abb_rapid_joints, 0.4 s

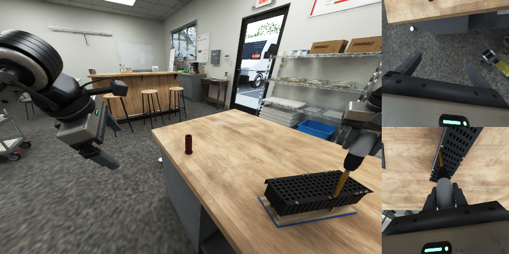R joints 127 51 -118 85 -83 90 -121, 517 -354 272, 20 -18 -96, 51 86 -6, 35. L joints 96 76 -58 135 -83 103 -1, 346 281 290, 42 0 -91, -78 -51 -36, 108. Torso joints 335. Base. Camera 128 23 478, 87 22 -45, 24 -97 0
T_ROB_R: MoveAbsJ [127.0,50.6,-117.6,85.0,-83.1,89.5,-120.7], vmax, fine, tool0;
T_ROB_R: g_MoveTo 34.5;
T_ROB_L: MoveAbsJ [96.5,76.1,-58.4,134.5,-83.5,102.7,-1.1], vmax, fine, tool0;
T_ROB_L: g_MoveTo 108.0;
Set_torso [335.0];
Set_base [0.0,0.0,0.0];

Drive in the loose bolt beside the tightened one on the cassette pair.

T_ROB_R: MoveAbsJ [130.8,58.4,-118.2,100.8,-91.1,85.8,-111.3], vmax, fine, tool0;
T_ROB_R: g_MoveTo 24.5;
T_ROB_L: MoveAbsJ [96.5,75.9,-58.4,134.3,-83.6,102.8,-1.0], vmax, fine, tool0;
